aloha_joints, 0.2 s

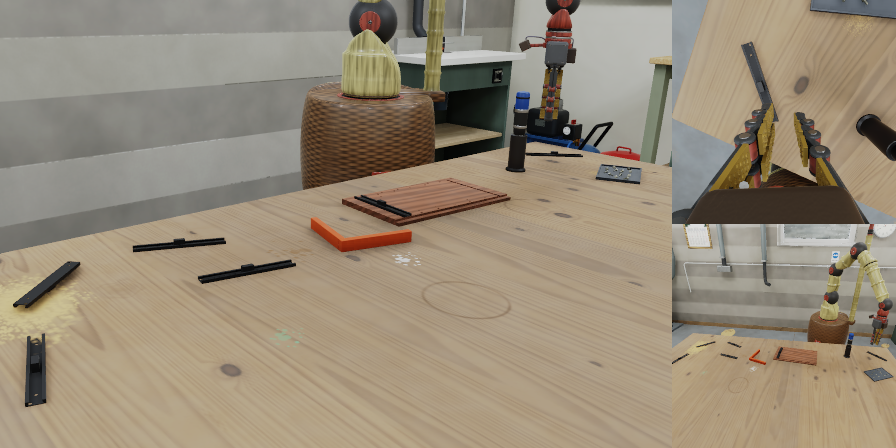R joints -69 2 39 101 0 38 7, 198 441 122, 0 -1 -100, 88 -47 0, 24. Torso joints 165. Base. Camera 1807 -414 389, -93 17 -32, 18 98 2
[-1.206, 0.030, 0.681, 1.769, -0.006, 0.669, 0.122, 0.18, 0.165, 0.000, 0.000, 0.000]

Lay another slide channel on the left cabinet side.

[-1.255, 0.108, 0.709, 1.720, 0.006, 0.602, -0.009, 0.18, 0.165, 0.000, 0.000, 0.000]
